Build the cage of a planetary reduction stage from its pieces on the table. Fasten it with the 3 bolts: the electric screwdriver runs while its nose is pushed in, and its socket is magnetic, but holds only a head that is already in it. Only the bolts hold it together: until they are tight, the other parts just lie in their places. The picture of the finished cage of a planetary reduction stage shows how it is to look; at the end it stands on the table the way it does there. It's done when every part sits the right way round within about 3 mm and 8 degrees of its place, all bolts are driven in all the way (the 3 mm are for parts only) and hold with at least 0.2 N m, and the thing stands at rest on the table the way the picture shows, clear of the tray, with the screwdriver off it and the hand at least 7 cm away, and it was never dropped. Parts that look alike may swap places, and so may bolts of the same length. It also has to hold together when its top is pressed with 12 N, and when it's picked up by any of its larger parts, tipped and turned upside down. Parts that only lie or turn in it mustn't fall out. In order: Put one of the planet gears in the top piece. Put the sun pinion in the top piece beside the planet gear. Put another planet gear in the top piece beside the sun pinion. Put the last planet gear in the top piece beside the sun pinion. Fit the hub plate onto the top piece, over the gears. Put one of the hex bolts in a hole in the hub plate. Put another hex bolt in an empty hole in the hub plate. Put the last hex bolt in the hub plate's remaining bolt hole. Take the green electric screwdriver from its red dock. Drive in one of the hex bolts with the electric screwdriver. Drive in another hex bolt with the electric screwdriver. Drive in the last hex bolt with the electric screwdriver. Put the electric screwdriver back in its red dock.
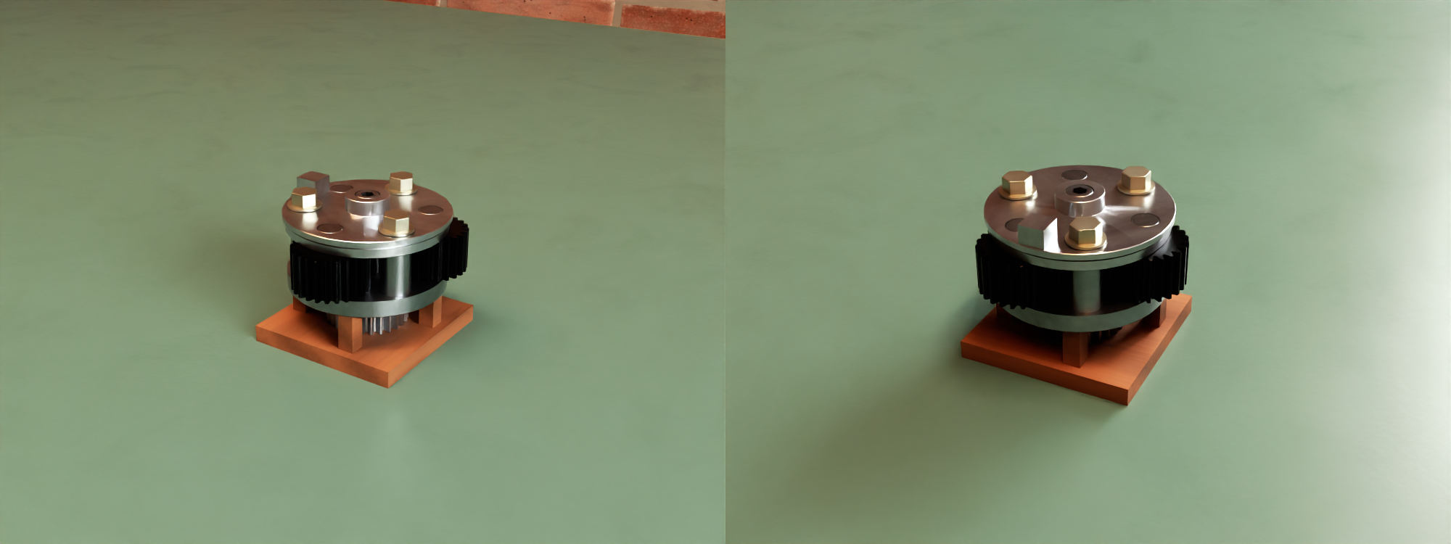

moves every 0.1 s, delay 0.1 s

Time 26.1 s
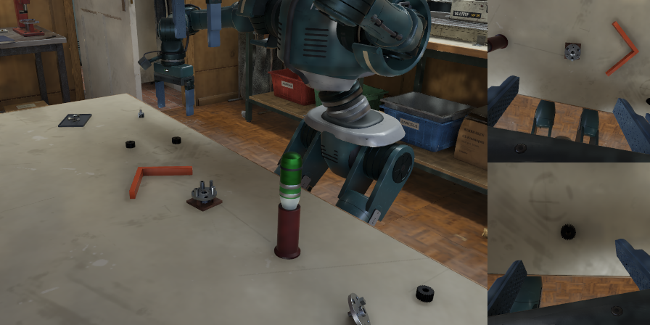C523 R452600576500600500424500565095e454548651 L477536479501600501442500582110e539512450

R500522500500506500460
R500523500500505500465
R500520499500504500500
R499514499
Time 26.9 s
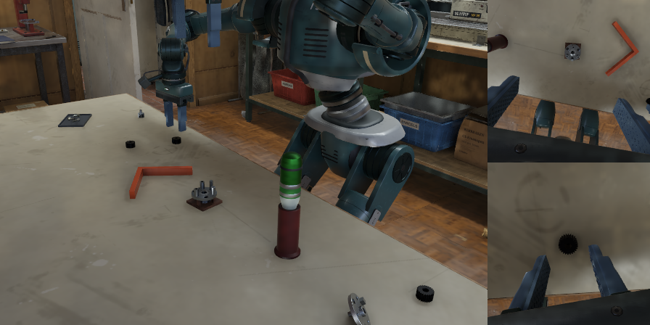C523 R452612576500600501430500572046e455552651 L477536479501600501442500582110e539512450

hold
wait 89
R500500500500501500492
R500502500500502500500
R500506500500503500500
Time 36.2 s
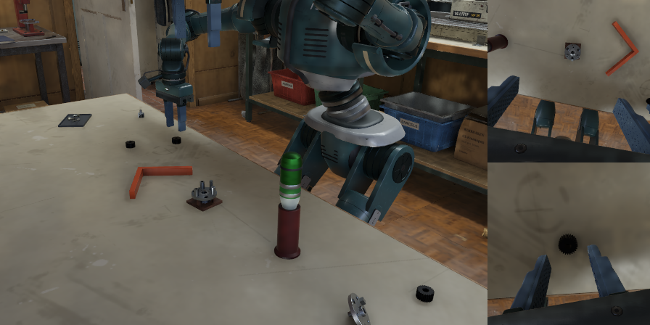C523 R452612576500600501431500573038e455552651 L477536479501600501442500582110e539512450

R500511500500505500500
R499515499500507500500
R499516499500507500500
R500516500500505500500
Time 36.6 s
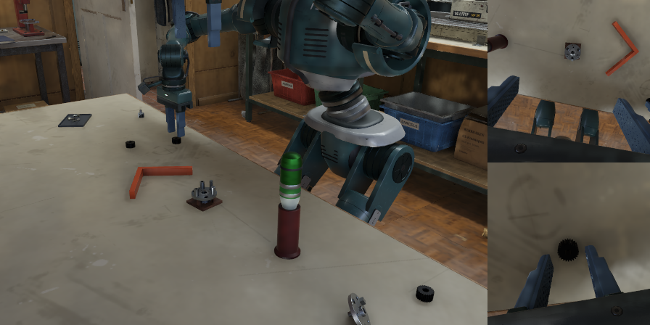C523 R452617576500600501437500578038e455553650 L477536479501600501442500582110e539512450

R501512500500503500500
R500507500
R499503500
hold
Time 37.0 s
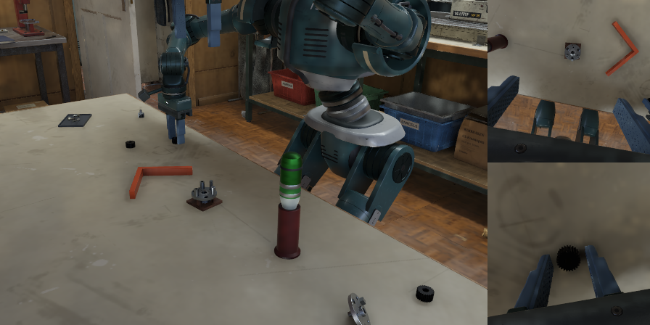C523 R452622576500600501440500580038e455555650 L477536479501600501442500582110e539512450

R500500500
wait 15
R500500500499500500495
hold
R500500500500500500495
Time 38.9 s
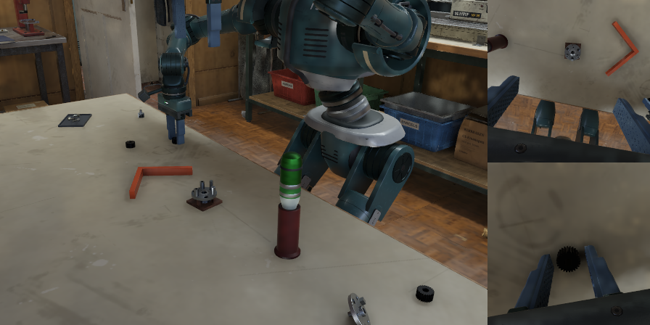C523 R452622576500600500440500580033e455555650 L477536479501600501442500582110e539512450

hold
R500500500500500500495
R500500500
R500500500500500500495
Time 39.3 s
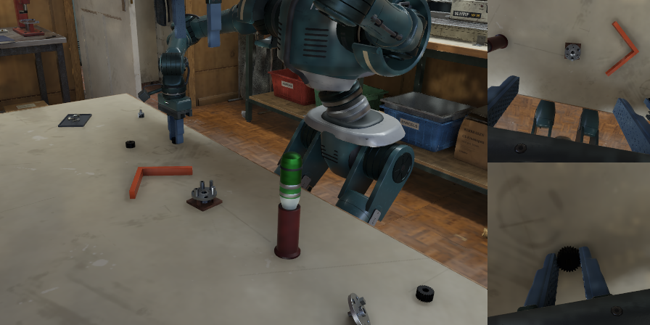C523 R452622576500600500440500580025e455555650 L477536479501600501442500582110e539512450

hold
L500500500500500500495
R500497500 L500501501502497501500e504497498
R500492499 L500503503504493503500e509494496
R500484499499498500500 L499507506508487505495e516492493
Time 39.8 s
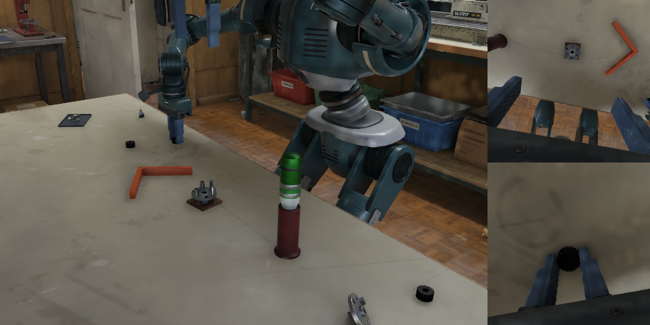C523 R452621576500600500440500580025e455555650 L477536480500600502440498580105e541511449

R501478498498496499500 L498510509512480506500
R502475493495491497500 L498512511516475506495e520509486
R502475488492485494500 L498513513519472506500
R503476483487478493500 L498513514521471505495
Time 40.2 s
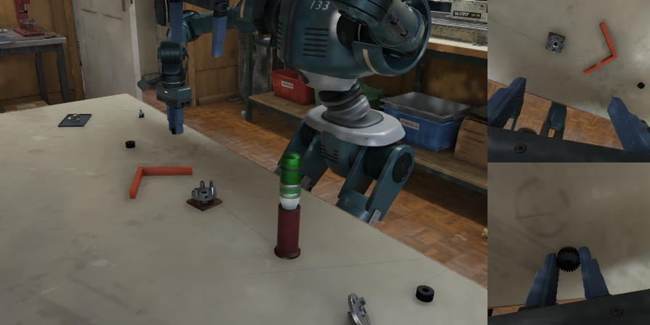C523 R452613574502600496435504576025e455552651 L476540483490598516422482560095e546512445

R503478479482473493500 L498513514523471504500e520527484
R503479477479471494500 L498513513524473502495
R503479476477471495500 L498513513525474500500
R504479477476472497500 L498512514526475498495
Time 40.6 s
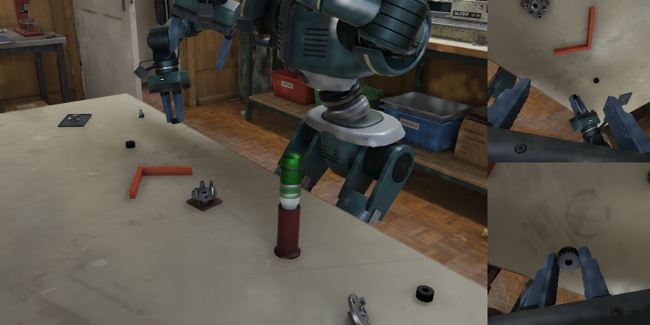C523 R454602564519594473412529537025e456548654 L476547490471586542407465508085e558525437

R504478478475473499500 L498511513527476496500
R503477478473473502500e501497502 L498511513529478495495
R503477478472475503500 L498512512530479494500
R503477478471477504500 L499512512530481493495
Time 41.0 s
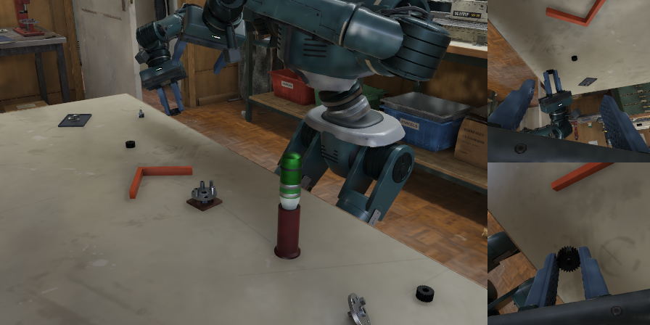C523 R455592555535580450406533487025e457548655 L475552495458567561410478463075e566535434

R504476478470477506500 L499511512531482492500e519521498
R504476479469479507500e499508496 L499511512532485491495
R503477479469482508500 L499511511532487490500
R502478479468484509500 L499511511533489489495
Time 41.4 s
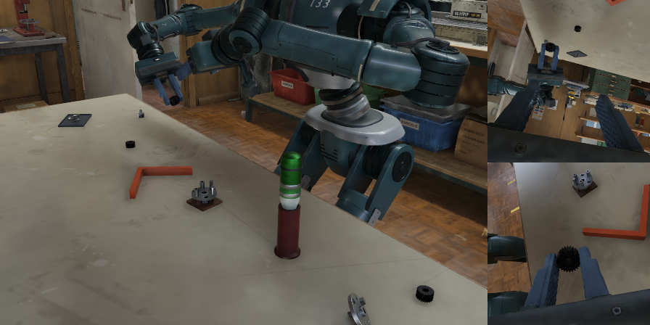C523 R457582546547557433415510449025e456551653 L474557501449542575422514439065e573546434

R502475479466485511500 L500509511533491488500
R503475480466488512500 L500510511532493488495
R502475480466490512500 L498509512531495489500
R503476480467492512500 L495508515525497491495e497527508
